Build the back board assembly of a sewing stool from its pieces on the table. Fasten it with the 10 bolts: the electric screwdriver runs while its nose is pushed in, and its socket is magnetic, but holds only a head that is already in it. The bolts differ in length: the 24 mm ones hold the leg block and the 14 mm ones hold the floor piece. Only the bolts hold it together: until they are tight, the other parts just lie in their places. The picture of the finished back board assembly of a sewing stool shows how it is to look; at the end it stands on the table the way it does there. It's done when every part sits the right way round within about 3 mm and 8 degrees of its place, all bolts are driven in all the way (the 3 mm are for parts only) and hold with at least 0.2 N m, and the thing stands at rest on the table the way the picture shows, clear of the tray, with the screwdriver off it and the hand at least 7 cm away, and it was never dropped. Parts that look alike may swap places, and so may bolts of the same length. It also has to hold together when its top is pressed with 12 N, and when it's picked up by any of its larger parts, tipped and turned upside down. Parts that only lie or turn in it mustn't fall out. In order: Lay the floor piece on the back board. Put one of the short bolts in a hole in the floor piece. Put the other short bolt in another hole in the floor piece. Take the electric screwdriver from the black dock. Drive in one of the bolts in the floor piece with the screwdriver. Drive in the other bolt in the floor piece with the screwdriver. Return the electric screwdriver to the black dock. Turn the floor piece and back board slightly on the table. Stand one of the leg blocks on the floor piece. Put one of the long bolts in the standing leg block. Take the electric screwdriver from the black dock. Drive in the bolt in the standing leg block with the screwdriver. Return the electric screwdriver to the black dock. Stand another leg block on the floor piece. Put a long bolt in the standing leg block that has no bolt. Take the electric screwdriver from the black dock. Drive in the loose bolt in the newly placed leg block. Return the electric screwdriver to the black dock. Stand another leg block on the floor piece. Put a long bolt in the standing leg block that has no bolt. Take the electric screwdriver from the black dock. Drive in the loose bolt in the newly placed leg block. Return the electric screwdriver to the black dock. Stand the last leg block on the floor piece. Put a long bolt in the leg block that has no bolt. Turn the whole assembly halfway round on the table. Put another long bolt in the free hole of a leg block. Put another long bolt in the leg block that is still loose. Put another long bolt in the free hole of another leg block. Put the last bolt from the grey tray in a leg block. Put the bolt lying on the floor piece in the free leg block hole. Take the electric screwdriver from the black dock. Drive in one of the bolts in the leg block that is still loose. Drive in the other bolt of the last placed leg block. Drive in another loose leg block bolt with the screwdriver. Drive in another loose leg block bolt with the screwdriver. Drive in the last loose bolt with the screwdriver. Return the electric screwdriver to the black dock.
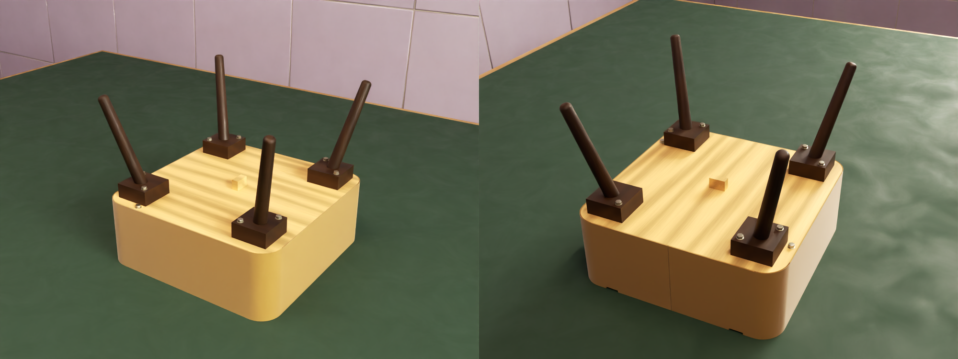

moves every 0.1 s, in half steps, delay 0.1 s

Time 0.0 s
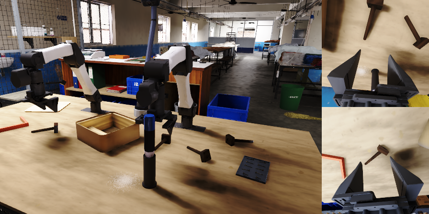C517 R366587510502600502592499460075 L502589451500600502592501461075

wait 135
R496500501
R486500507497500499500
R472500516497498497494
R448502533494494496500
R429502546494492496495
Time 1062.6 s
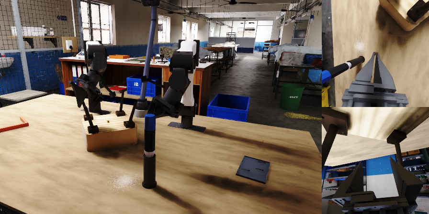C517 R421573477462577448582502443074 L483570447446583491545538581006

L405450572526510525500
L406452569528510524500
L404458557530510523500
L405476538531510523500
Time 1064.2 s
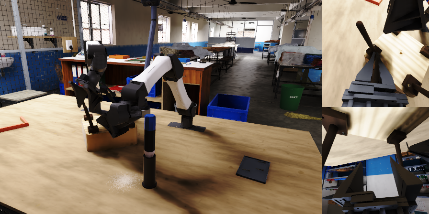C517 R421573477462577448582502443074 L437580462426553541552506585006

L494520506505500496500
hold
hold
hold
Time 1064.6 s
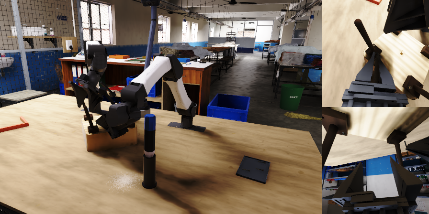C517 R421573477462577448582502443074 L436581463426553542552505585006

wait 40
L497516503502500495500
hold
L496516501504500492500
L496518501503498490500
L496520501
L497522503
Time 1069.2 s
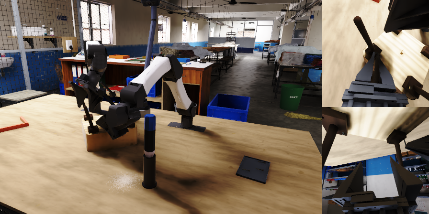C517 R421573477462577448582502443074 L436582463427555541551503586006

L497522503
L499524504
L499524504502500495500
L499526504
L499528504502500493500
L499530504
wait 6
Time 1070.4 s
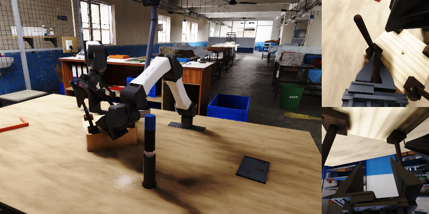C517 R421573477462577448582502443074 L436583463427555541551504586006

hold
hold
hold
hold
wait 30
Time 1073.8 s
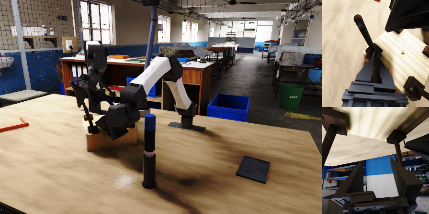C517 R421573477462577448582502443074 L436582463427555541551504586006

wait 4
L499526504
L502516506500500494500
L502512506497500492500
L501512508
L503512509
hold
L504512511499500492500
hold
L503516508
